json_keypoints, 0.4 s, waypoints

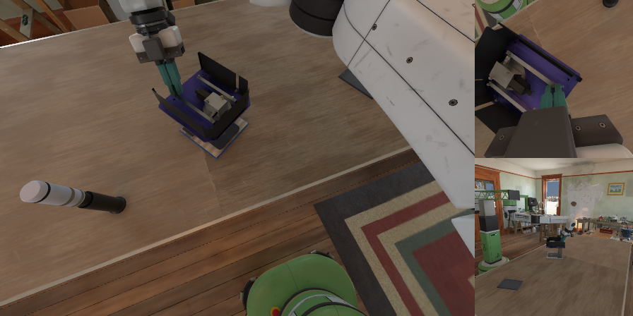R 858 212 156, -42 1 -91, 23 97 -10, 6. Base. Head -20 68. Camera 495 176 502, 34 -13 -93, -34 -94 0
{"arm": {"points": [909.2, 210.1, 265.2, 855.4, 199.1, 157.7, 861.4, 224.1, 155.2]}, "base": [0.0, 0.0, 0.000], "head": [-0.350, 1.195]}

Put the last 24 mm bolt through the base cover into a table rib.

{"arm": {"points": [909.5, 210.0, 263.0, 854.0, 191.7, 156.2, 863.6, 231.4, 152.3]}, "base": [-0.1, 0.4, 0.000], "head": [-0.352, 1.194]}
